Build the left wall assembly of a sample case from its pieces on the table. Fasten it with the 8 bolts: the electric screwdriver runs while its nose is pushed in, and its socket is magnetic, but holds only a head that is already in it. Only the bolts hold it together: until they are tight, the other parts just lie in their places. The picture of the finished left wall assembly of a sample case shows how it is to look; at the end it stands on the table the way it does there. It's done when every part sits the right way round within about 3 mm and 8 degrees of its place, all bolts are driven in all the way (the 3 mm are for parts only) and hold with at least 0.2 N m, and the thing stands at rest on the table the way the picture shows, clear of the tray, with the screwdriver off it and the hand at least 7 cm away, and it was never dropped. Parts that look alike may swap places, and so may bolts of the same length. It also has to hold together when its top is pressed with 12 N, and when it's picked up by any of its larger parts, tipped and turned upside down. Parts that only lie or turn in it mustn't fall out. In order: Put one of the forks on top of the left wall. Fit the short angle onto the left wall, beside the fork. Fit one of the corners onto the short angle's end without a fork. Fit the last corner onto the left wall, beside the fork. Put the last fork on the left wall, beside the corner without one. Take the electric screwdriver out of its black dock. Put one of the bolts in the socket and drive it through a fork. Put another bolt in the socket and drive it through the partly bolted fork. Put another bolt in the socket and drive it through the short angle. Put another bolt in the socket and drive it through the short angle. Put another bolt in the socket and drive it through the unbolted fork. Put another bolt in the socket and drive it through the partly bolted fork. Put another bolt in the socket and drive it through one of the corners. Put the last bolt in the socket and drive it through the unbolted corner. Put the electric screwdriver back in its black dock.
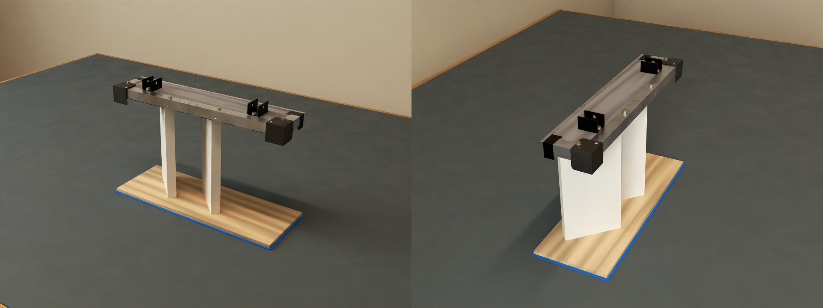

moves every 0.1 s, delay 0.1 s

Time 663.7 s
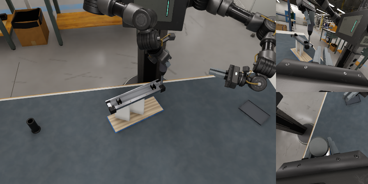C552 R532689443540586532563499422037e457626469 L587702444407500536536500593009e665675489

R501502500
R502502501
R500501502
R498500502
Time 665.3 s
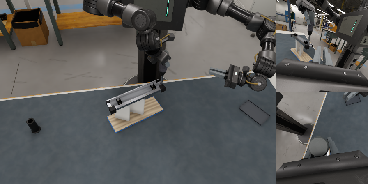C552 R532690443540586532563499422037e457626468 L587702444407500536536500593009e665675489

hold
hold
Re502517493
hold
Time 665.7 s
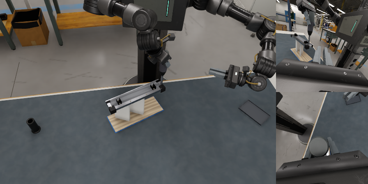C552 R532690443540586532563499422037e458626468 L587702444407500536536500593009e665675489

R501500502
R501499504
R500499504
R498500503
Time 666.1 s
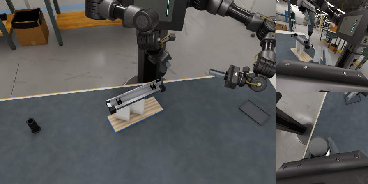C552 R532690444540586531563499422037e458630467 L587702444407500536536500593009e665675489

R497500501
R497501499
R498501498
R499502498
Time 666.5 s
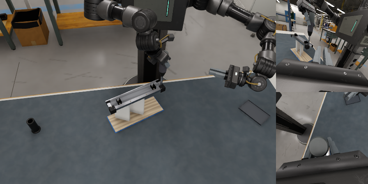C552 R532691443541586531563498422037e457631466 L587702444407500536536500593009e665675489

R501501498
R502501498
R503501499
R503501500
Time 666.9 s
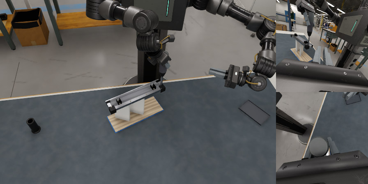C552 R532691443540586532563500422037e459631466 L587702444407500536536500593009e665675489

R503500501
R502500502
R501500502
R499500501
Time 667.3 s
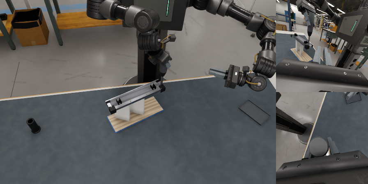C552 R532691443539586531563500422037e460630467 L587702444407500536536500593009e665675489

hold
R499500500
hold
hold
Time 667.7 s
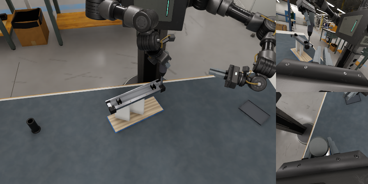C552 R532691443540586531563499422037e458631466 L587702444407500536536500593009e665675489

Re502511496
hold
R500502500
R500503501
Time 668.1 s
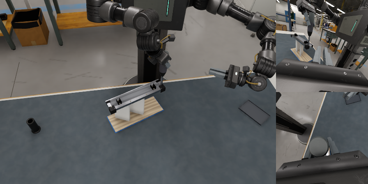C552 R532691443540586532563499422037e459633465 L587702444407500536536500593009e665675489

R500504501
hold
R500504500
hold
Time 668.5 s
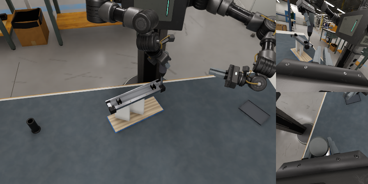C552 R532691443540586531563499422037e458634465 L587702444407500536536500593009e665675489

hold
hold
R501504501
hold
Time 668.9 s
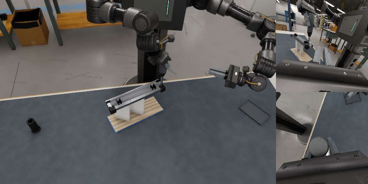C552 R532692443540586531563499422037e458634465 L587702444407500536536500593009e665675489

R500504500
hold
hold
hold
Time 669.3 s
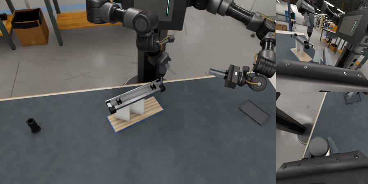C552 R532692443540586531563499422037e458634465 L587702444407500536536500593009e665675489

R501504501
hold
R500504501
R500504500
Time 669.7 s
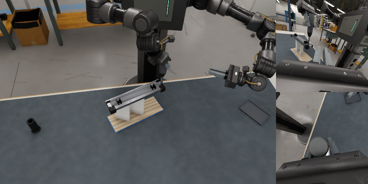C552 R532692443540586531563499422037e458634465 L587702444407500536536500593009e665675489

hold
hold
hold
hold
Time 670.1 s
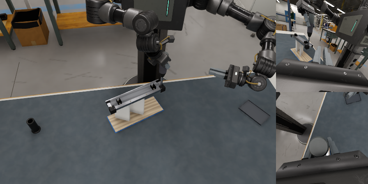C552 R532692443540586531563499422037e458635465 L587702444407500536536500593009e665675489

hold
R500504501
hold
hold
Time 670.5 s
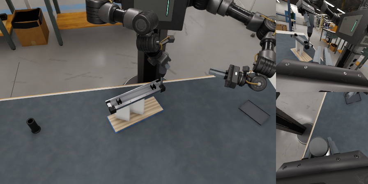C552 R532692443540586531563499422037e458635465 L587702444407500536536500593009e665675489

hold
R501504500
hold
hold
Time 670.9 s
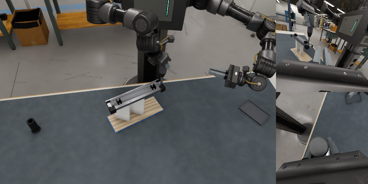C552 R532692443540586531563499423037e458635465 L587702444407500536536500593009e665675489

hold
hold
hold
hold
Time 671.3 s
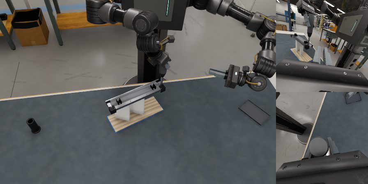C552 R532692443540586531563499422037e458635465 L587702444407500536536500593009e665675489

hold
Re504516496
hold
hold
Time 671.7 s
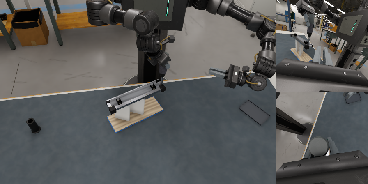C552 R532692443540586531563499422037e459636465 L587702444407500536536500593009e665675489

hold
hold
hold
hold
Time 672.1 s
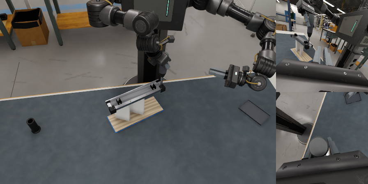C552 R532692443540586531563499422037e460638464 L587702444407500536536500593009e665675489

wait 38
R500502500
R501499500
R501495500e501493502
R501493500
R501489501e499487504
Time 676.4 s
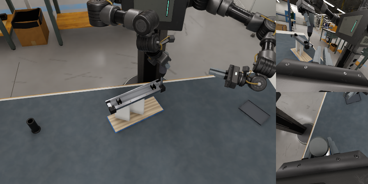C552 R532691443540586532563499422037e460637465 L587702444407500536536500593009e665675489

R500481501e499480506
R497478501499501499500e495478507
R494480500499503499500e488482507
R488485498500506498500e476490505
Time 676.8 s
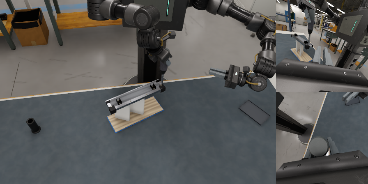C552 R532686443540586531563499422037e459630467 L587702444407500536536500593009e665675489

R480490494499510496500e461498503
R471494491499515495500
R462497490498520494500e433518505
R455498489498524492500
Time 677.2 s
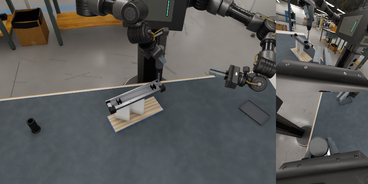C552 R525682441548584524551495414037e445629468 L588702444407500536536500593009e665675489

R452498488497526491500
R450499487498527491500
R450499487498527492500
R448500486499527492500e444521531
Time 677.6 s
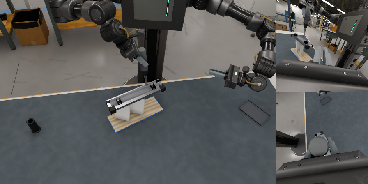C552 R506682436562578501517488402037e416640474 L587702444407500536536500593009e665675489

R449501486499525492500
R448502486499525493500
R448501485500525493500
R448502484501524493500
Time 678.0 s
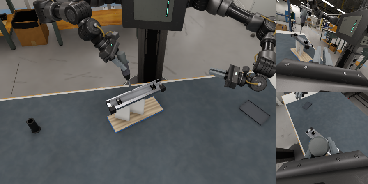C552 R485682430566571475478487403037e394649486 L587702444407500536536500593009e665676489

R447504484502523493500
R447505484502522494500e475510529
R446506483503522494500
R446506483504521494500
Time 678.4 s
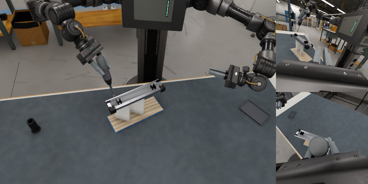C552 R463684423561566456446493416037e382655499 L587702444407500536536500593009e665676489

R446506484505521494500
R447506485505520495500
R448507486505520496500
R448508487506520496500e493500512
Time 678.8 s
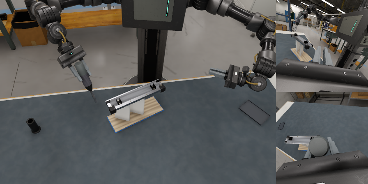C552 R441687416551565444424504435037e376658507 L587702444407500536536500593009e665675489

R448509487506521497500
R448509488506521499500
R448510488506521500500
R447510489506520501500
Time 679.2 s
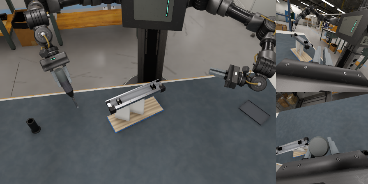C552 R419692410536569437409512461037e375658510 L587702444407500536536500593009e665676489

R445510489507521502500
R444509490507521503500e506491491
R445510491508522504500
R446510492508521505500
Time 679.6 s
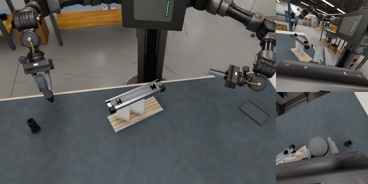C552 R397696405516575436401512490037e376657508 L587702444407500536536500593009e665676489

R446509492508521505500
R449509494508520505500
R456508495507517505500
R465508496505514504500
